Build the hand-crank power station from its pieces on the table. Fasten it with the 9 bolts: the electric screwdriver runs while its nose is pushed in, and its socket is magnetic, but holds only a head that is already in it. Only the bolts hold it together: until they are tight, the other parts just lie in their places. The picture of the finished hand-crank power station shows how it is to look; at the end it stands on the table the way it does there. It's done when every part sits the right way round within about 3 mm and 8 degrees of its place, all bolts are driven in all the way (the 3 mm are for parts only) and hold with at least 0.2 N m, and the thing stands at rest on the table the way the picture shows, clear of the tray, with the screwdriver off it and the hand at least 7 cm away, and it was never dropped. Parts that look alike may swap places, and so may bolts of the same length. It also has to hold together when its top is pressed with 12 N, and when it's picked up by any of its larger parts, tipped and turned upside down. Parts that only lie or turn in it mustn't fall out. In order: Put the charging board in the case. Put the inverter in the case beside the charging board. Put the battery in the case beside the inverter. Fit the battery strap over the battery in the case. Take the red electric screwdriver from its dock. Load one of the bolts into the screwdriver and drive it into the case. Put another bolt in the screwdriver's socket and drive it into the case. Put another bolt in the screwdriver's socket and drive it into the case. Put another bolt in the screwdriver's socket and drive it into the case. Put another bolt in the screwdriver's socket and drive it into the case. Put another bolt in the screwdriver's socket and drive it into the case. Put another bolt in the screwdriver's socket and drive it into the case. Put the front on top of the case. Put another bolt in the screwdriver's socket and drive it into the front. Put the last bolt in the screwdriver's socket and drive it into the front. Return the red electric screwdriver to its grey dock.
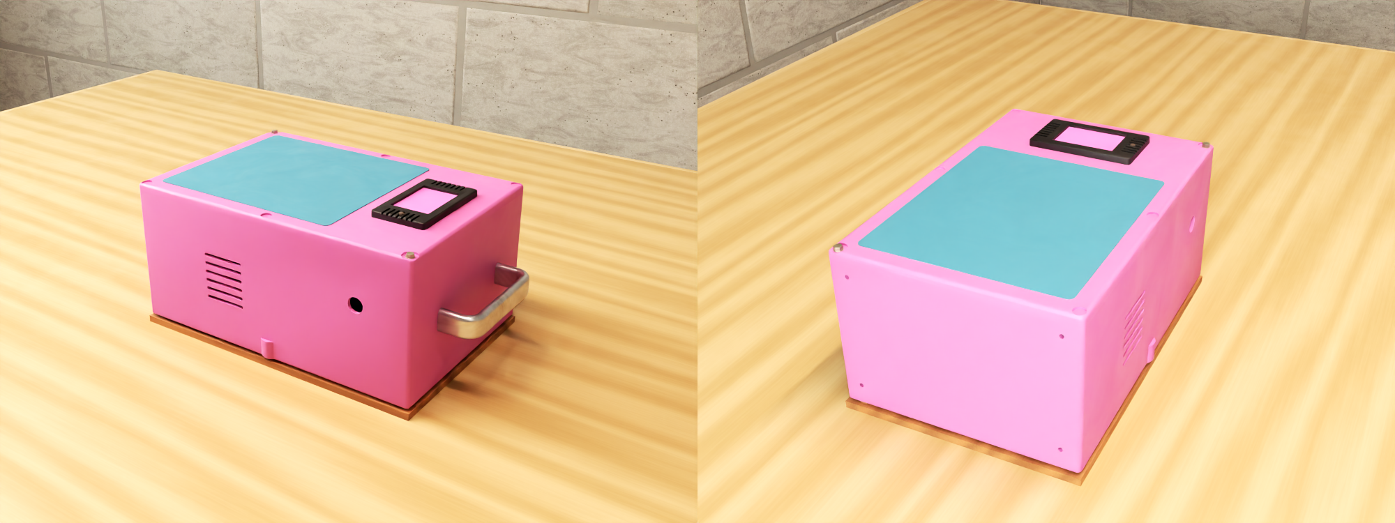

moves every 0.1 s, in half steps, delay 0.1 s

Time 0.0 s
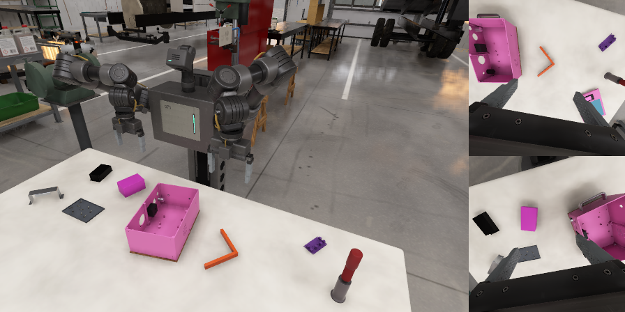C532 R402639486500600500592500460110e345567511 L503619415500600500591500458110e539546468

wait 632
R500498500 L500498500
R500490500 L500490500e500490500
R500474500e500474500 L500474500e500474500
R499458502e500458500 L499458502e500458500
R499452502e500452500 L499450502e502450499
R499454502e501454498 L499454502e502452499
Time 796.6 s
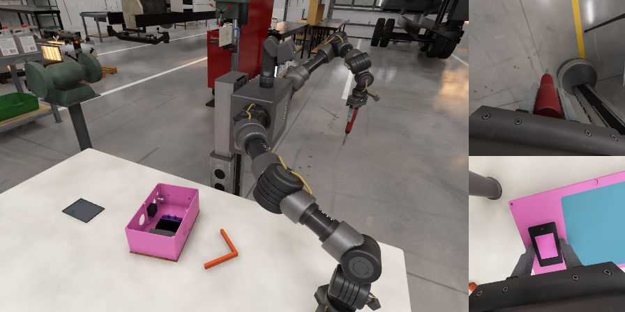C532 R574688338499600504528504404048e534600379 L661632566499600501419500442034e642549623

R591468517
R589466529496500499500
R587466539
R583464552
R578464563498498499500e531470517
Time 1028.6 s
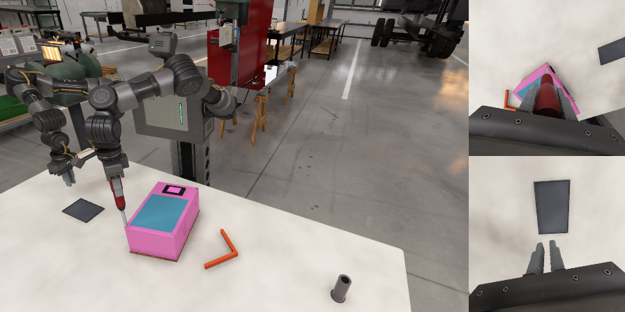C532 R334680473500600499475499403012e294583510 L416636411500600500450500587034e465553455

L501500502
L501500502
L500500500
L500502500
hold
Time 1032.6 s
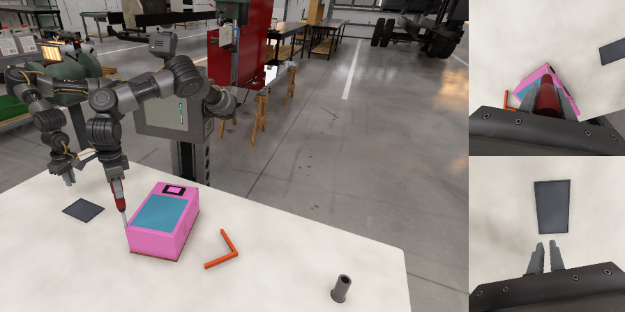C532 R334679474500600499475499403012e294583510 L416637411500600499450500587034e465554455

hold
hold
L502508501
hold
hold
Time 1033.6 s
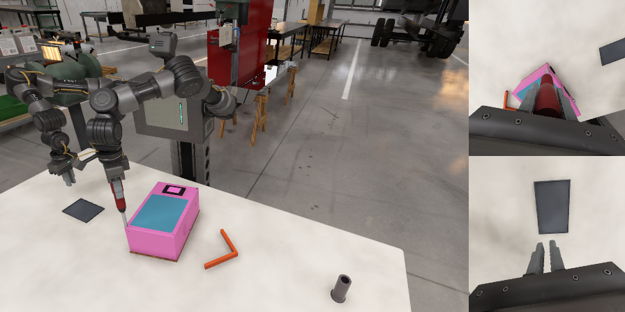C532 R334679474500600499475499403012e294583510 L416638411499600499450500587034e466554454

hold
L500506500
hold
hold
hold
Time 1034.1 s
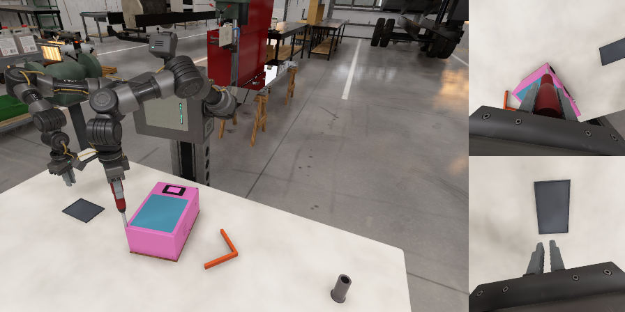C532 R334679474500600499475499403012e294583510 L416638411500600499450501587034e466555454

hold
hold
L500508500
hold
hold
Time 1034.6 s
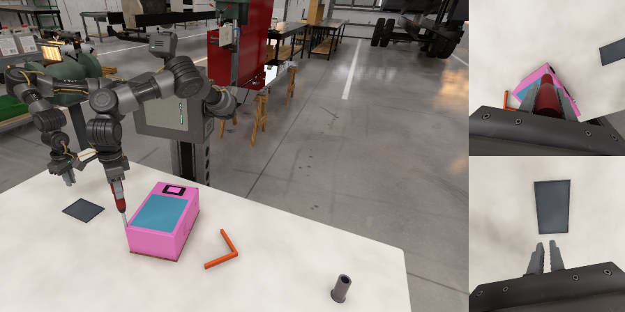C532 R334679474500600499475499403012e294583510 L416638411500600499450501587034e466555454

hold
hold
hold
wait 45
L502504501
hold
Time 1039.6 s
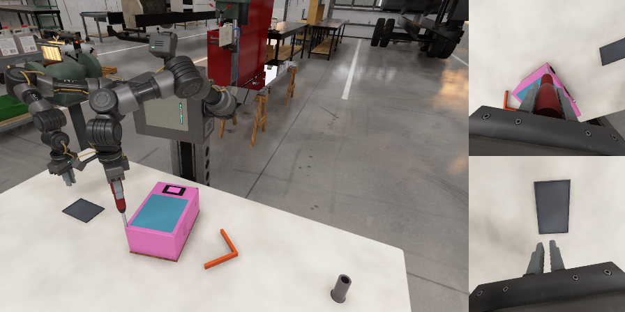C532 R334679474500600499475499403012e294583510 L416638411500600499450501587034e466555454

L502500501
L502496501
L500484500
L500470500
L499452502
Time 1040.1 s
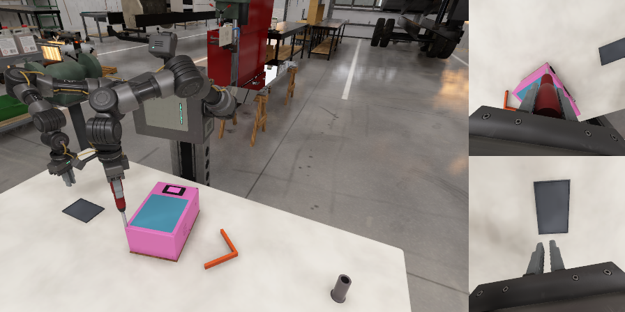C532 R334680473500600499475499403012e294583510 L416636411500600500450500587034e466554455

L498444501
L498442501
L500444500
L502456499
L502470501
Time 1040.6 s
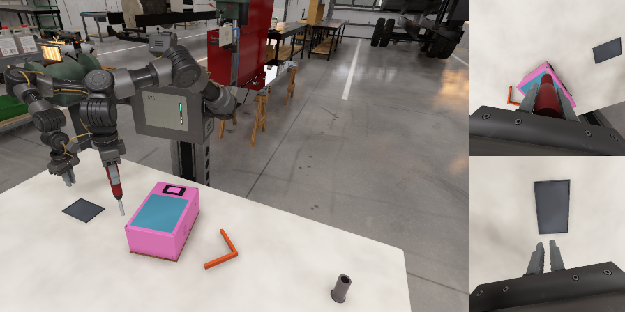C532 R334679474500600499475499403012e294583510 L416622411500600500450500587034e463548460

L502482501
hold
hold
hold
hold
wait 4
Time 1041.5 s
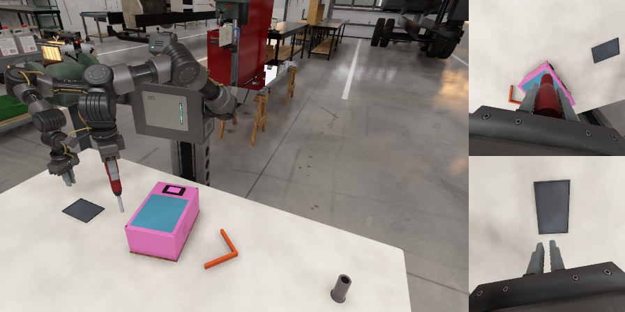C532 R334680473500600499475499403012e294583510 L416620411500600500450500587034e462547462

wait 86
R500496500
R501488502
R501474504
R501454504
R501440502
R501438502
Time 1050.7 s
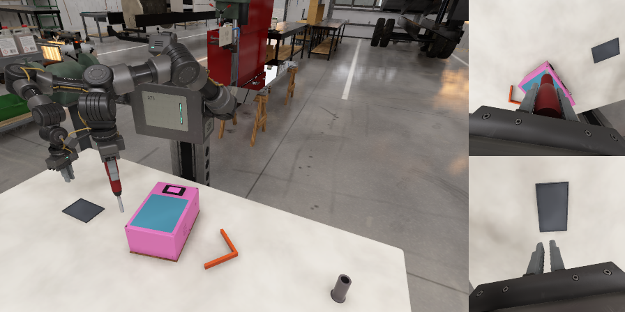C532 R334673474500600499475499403012e293579512 L416620411500600500450500587034e462547462

R501444502
R500456500
R500472500
R500488500
hold
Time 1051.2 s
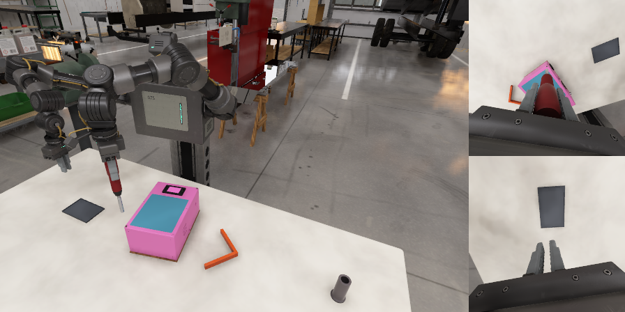C532 R334661474500600499475499403012e294572516 L416620411500600500450500587034e462547462

hold
hold
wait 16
B494500500
B480500500
B466500500
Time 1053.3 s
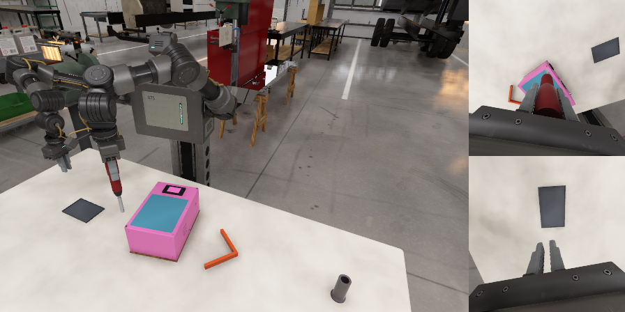C532 R335662475501600500475500403012e294572517 L416620412500600500450500587034e462547463

B460500500
B463500500
B477500500
R499504489 L499506489 B492500502
R500508479502498501500 L502512480502498501500 B500500507
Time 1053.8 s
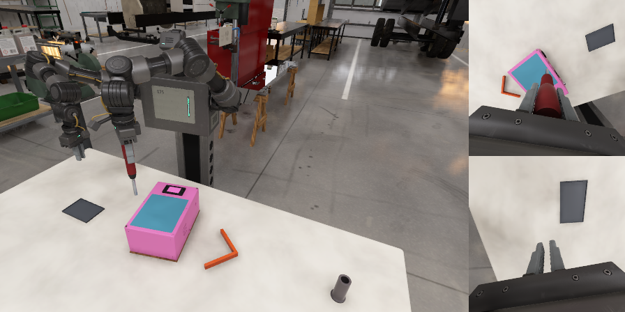C532 R340660494500600498475498403012e298572534 L421618432499600498450501587034e467547480

R506506479502496501500 L512506487502496501500 B501500513
R518498486500494500500 L529494500500494500500 B500500521
R525492491500494500500 L539490509498494499500 B500500528
R525494484499494502500e522488475 L541494503499494502500 B500500535
R523502475500494500500 L537500496502494501500 B500500542
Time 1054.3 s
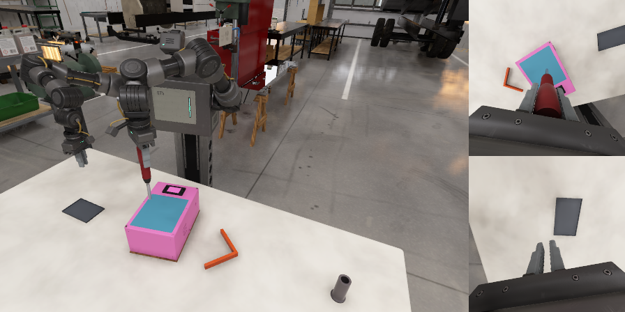C532 R350661482500600499487499401012e304572521 L438619429500600499441501581034e477546481

R522504473500494500500 L535502493502494501500 B500500548
R524500480500494500500 L533498501500494500500 B500500554
R524496488500494500500 L531494509500494500500 B500500559
R523496492500494500500 L530494511498494499500 B500500563
R519498491 L525498507500496500500 B500500567
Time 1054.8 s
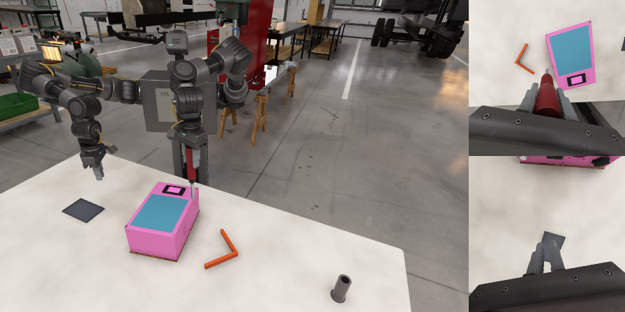C532 R378661461500600500513500401012e325570491 L477620432500600500422500563034e504544490

R517500490498496499500 L521498506500496500500 B500500573
R519500493498496499500 L523498508500496500500 B500500576
R518498497500496500500 L520496510500496500500 B500500578
R515498500500496500500 L516496511500496500500 B500500580
R511498499 L510496509 B500500581
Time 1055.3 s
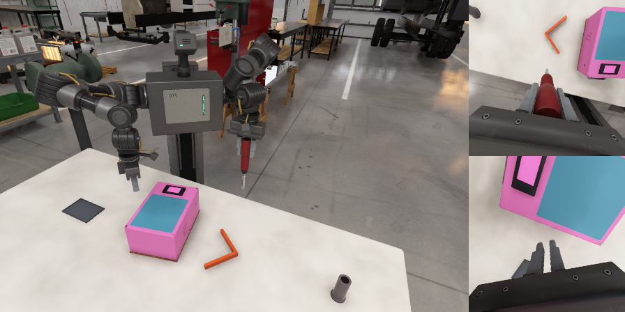C532 R419661446501600500544500410012e359570460 L523620450500600499406500535034e532543513

R506500500 L504496507500498500500 B500500582
R504500501 L503496505 B500500582
B500500582
B500500580
R496498501 L496498499 B500500579
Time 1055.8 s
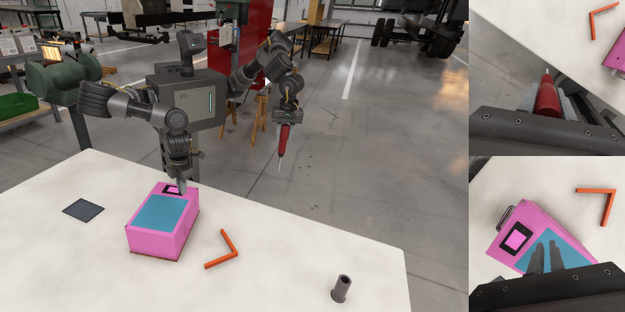C532 R464661446501600500570500429012e402570441 L560620483500600499400500502034e550542546

R492498500 L495498496 B500500576
R488500497 L492496492500502500500 B500500573
R487500496500502500500 L491496489500504500500 B500500569
R485498496500504500500 L489498487 B500500565
R483498493500504500500 L488498482501504498500 B500500559
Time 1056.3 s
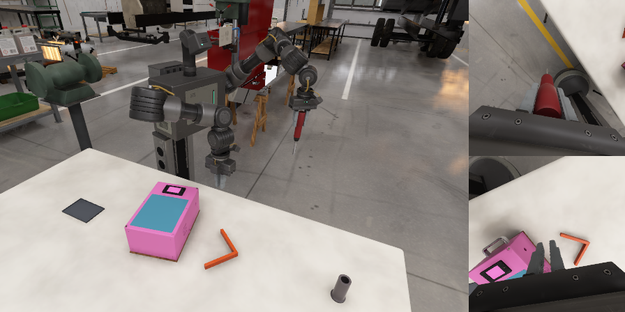C532 R498661456501600500587500450012e442570434 L581620518500600499403500476034e554543576

R479500492500504500500 L487496478501504498500 B500500554
R478500490500506500500 L488496476500506500500 B500500548
R477500487500506500500 L489498474500506500500 B500500542
R477500485500506500500 L491498473500506500500 B500500535
R475500487500506500500 L490498470500506500500 B500500529
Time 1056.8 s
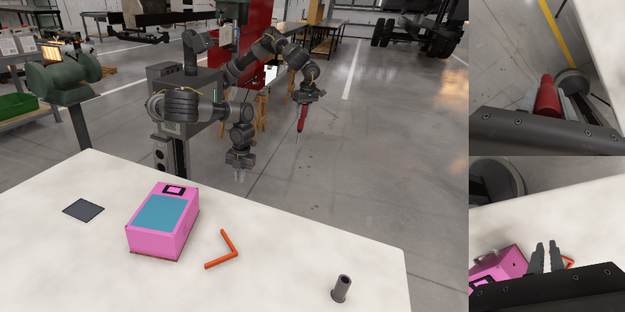C532 R516661466500600500593500463012e466571434 L589620539500600500407500462034e551544593

R473498484500506500500 L490498468500506500500 B500500522
R474498482500506500500e474496489 L489496466500506500500 B500500514
R472500482500506500500 L489496464501506498500 B500500507
R471500484500506500500 L489498466499506498500
R477500485500506500500 L489498472498506499500
